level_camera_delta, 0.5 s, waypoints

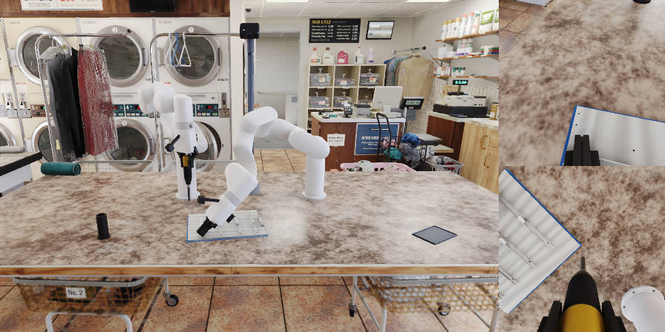R -272 380 1420, 2 100 0, -82 1 57, 35. L -179 588 1188, -68 69 -27, -36 1 93, 0. Camera 627, 0 27 96, 100 0 0

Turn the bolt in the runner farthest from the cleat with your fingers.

R500499500500500501465 L503522506502500497501
